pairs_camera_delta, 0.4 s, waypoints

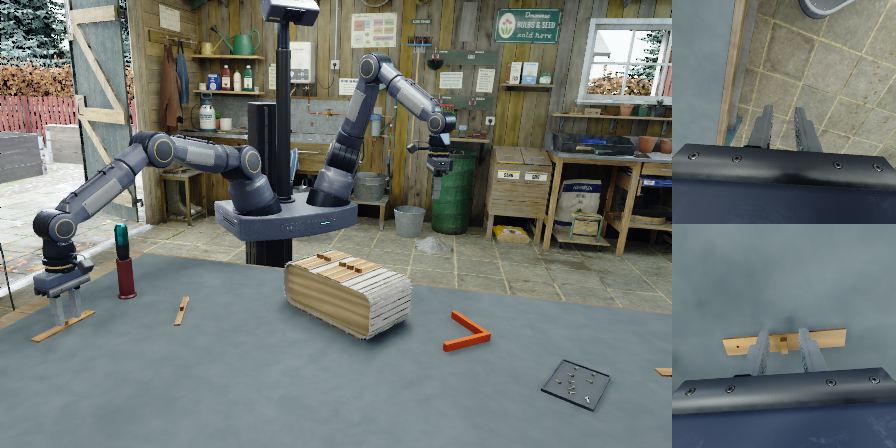R -635 219 1117, -3 96 27, -34 25 -91, 34. L 315 -95 1502, -3 96 28, 0 -28 96, 24. Base. Camera 567, 3 -96 -28

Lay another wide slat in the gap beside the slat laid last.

R: position x=-9 y=-22 z=-2 | L: rotation rx=+0.0 ry=+0.0 rz=-0.1 | base forward=+0 left=+0 turn_left=+0.0
